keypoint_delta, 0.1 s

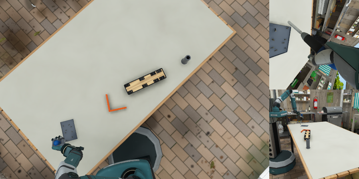R -491 1212 -154, -39 47 80, -83 20 -52, 0, tips 36 62 103, 20 35 71, 6 36 70. Base. Camera 1386, 1 99 11, 100 -1 0

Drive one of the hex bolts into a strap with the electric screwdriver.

R504495514521525491519522493t498503499i502510486m501509482
